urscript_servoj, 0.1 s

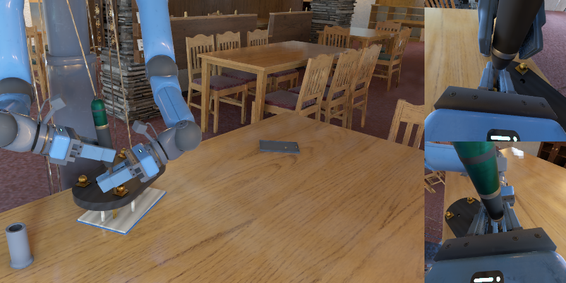R joints 16 9 91 69 -99 94, 513 -122 212, 15 91 -38, 99 -14 6, 37. L joints -18 26 54 67 -80 81, 515 -134 136, -17 -90 -40, -98 21 -4, 14. Torso joints 724. Base. Camera 1291 -403 573, -74 55 -38, 58 81 3
servoj([0.2713, 0.1612, 1.5899, 1.2059, -1.7340, 1.6371]) # right
rq_move(155) # right
servoj([-0.3096, 0.4503, 0.9454, 1.1660, -1.3924, 1.4099]) # left
rq_move(216) # left
set_torso([0.724])
set_base([0.000, 0.000, 0.0000])

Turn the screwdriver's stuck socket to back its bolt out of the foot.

servoj([-0.3099, 0.4497, 0.9463, 1.1663, -1.3918, 1.4108]) # left
rq_move(254) # left
set_base([0.000, 0.000, -0.0002])
